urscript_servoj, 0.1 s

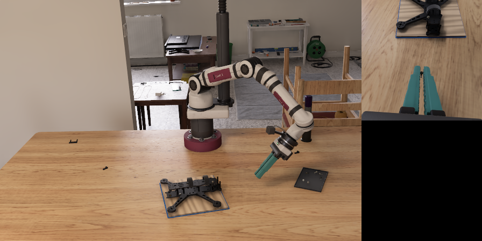R joints -46 62 67 -63 94 -66, 395 217 71, 15 -64 -76, -98 -17 -5, 6. Camera 1703 94 830, -92 -10 -38, -9 99 -6
servoj([-0.8028, 1.0781, 1.1644, -1.0915, 1.6449, -1.1507])
rq_move(236)

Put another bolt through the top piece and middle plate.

servoj([-0.7886, 1.0979, 1.2584, -1.2787, 1.7356, -1.0956])
rq_move(255)
